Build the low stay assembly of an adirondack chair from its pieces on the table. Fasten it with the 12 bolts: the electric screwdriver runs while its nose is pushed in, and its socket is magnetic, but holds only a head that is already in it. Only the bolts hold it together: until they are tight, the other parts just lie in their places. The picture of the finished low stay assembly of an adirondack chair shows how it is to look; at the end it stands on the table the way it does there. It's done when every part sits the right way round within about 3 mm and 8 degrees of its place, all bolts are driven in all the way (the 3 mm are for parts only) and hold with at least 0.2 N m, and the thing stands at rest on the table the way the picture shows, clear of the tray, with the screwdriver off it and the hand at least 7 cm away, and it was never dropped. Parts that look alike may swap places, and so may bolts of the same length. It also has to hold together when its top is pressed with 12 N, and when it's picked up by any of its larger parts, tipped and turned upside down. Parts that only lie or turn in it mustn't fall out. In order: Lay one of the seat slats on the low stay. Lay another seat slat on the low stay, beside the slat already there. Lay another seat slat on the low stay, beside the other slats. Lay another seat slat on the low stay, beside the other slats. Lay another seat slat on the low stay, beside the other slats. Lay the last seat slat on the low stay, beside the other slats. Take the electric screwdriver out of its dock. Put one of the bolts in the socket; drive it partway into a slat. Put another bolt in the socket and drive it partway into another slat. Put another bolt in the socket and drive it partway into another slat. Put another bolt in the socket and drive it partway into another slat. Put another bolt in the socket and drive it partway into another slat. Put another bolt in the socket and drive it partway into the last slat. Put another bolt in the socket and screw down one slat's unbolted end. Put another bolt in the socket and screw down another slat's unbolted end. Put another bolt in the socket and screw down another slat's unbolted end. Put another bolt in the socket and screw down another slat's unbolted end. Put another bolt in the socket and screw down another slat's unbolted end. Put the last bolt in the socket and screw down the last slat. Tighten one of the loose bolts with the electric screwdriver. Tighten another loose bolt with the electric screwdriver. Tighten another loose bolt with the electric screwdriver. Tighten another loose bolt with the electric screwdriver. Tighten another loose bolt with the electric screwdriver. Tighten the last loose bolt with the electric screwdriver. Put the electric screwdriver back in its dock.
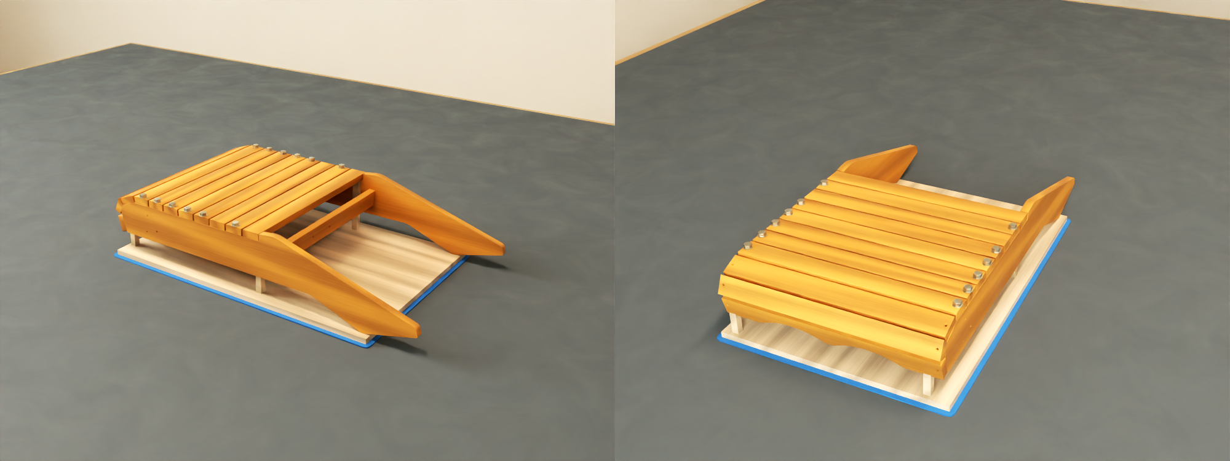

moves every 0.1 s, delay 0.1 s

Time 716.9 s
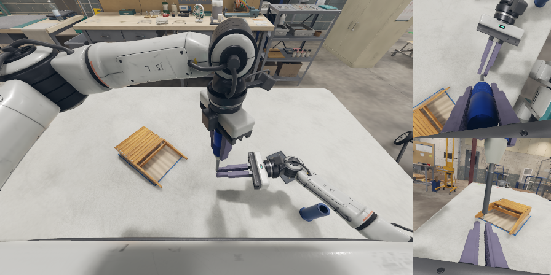C552 R509622302402519500500499600010e609592239 L509585302501600500550500413037e434529301 E500552

hold
hold
hold
hold
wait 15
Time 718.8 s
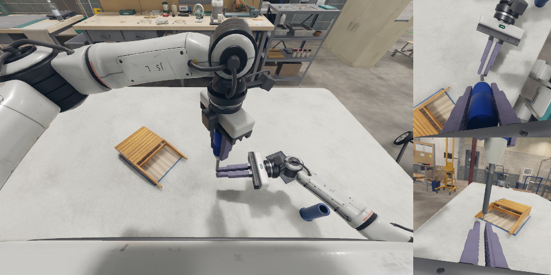C552 R509622302402519500500499600010e609591239 L509585302501600500550500413037e434529301 E500552

hold
hold
R501500500 L500497500
R504500500 L500494500
R512499501498501499500 L496493503500498500500
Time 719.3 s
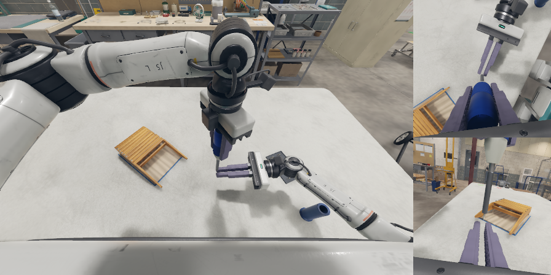C552 R510622302402519500500499600010e609591239 L509585302501600500550500413037e434529301 E500552

R526497503492502496500 L485497511500494500500
R533498505485503493500 L475500518500491500500
R529502508478505491500 L471502520500489500500
R524506510473507488500 L471503520500489500500
